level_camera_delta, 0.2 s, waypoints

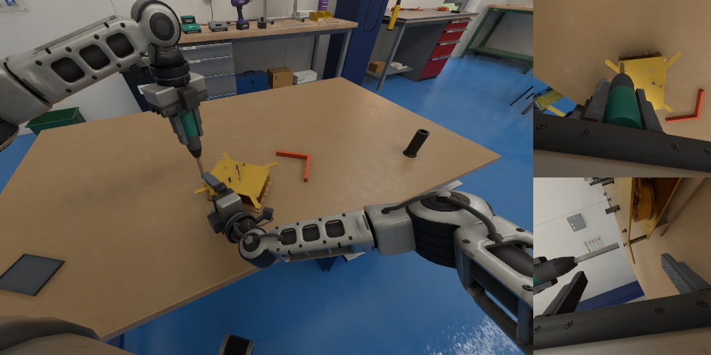R -142 398 333, -61 18 77, 5 98 -19, 107. L -178 261 404, 0 100 0, 59 0 81, 34. Base. Head 14 45. Camera 497, 0 71 71, 100 0 0

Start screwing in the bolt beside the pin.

R500500500 L501500497500482500466 B500500500
